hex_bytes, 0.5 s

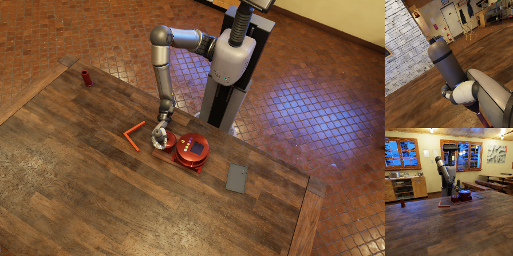R -28 967 484, 46 29 -84, -89 18 -42, 0, tips 13 38 102, 17 46 104, 4 45 103, -11 46 101. Base. Camera 1168, 9 85 52, 100 -10 0

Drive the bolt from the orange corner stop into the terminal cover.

80771E73A7CB96566EFEC800800800800800800800800800800800800800800800
